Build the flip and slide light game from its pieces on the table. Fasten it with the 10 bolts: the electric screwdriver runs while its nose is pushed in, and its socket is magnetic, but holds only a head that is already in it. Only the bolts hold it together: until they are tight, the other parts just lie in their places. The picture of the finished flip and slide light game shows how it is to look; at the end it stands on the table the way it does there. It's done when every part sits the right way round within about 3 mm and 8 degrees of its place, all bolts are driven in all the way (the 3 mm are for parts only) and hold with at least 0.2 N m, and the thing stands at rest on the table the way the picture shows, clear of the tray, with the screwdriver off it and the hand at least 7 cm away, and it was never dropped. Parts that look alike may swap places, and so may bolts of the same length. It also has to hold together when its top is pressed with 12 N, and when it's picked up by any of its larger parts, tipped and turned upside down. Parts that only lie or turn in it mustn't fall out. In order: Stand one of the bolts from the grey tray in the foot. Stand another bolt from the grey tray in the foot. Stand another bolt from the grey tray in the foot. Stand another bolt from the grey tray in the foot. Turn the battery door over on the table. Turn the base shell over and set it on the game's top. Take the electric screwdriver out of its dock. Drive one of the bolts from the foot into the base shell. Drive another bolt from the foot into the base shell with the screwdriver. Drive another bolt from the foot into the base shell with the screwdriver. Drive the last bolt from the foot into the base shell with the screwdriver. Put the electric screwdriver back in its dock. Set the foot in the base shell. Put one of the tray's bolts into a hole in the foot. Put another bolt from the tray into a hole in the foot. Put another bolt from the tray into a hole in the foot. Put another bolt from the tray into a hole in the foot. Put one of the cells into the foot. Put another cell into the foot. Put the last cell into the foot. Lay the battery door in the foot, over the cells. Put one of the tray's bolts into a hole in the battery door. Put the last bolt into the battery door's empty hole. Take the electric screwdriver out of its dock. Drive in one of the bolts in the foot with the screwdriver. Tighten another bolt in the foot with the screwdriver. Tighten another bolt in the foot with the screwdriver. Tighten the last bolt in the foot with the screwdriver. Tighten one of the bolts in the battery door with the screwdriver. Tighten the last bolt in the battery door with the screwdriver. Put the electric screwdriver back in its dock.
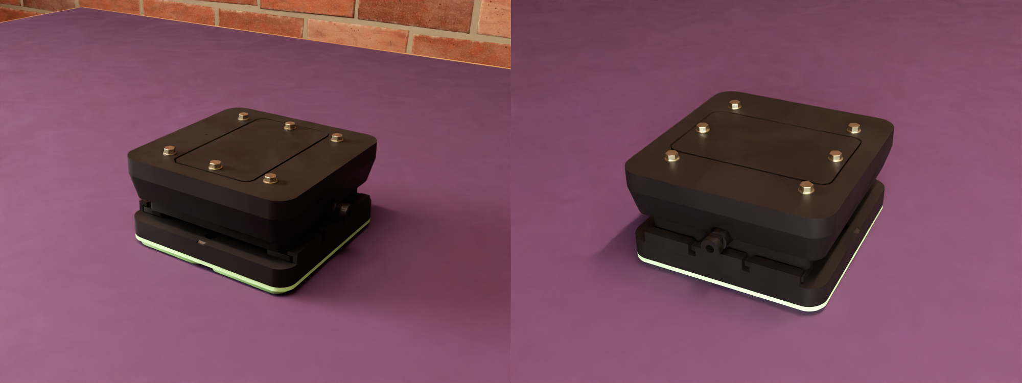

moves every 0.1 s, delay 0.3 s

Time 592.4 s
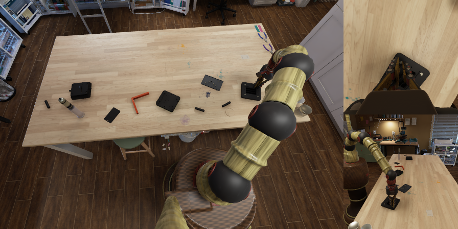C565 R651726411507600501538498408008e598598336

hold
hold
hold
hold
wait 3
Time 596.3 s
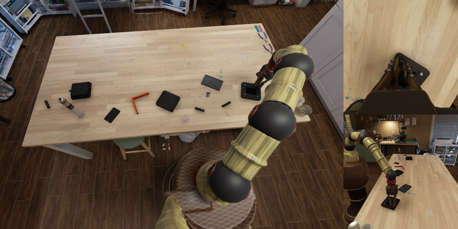C565 R651726411507600501538498408013e598599336

hold
hold
hold
hold
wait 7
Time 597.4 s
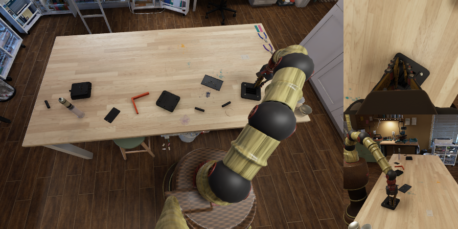C565 R651726411507600501538498408013e598599336

hold
hold
hold
hold
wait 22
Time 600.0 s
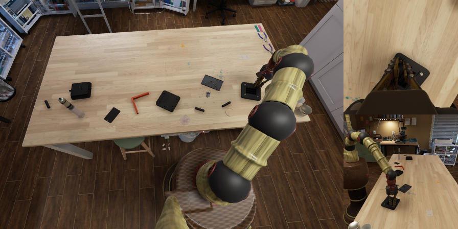C565 R651726411507600501538498408013e598599336

hold
hold
hold
hold
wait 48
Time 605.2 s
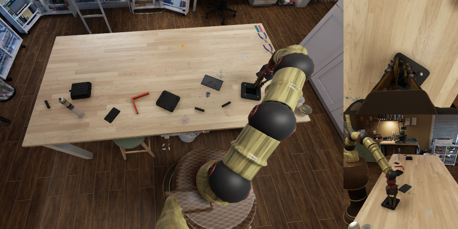C565 R651726411507600501538498408013e598599336

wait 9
R499497499
R499492499
R495487498
R483483495501498500500
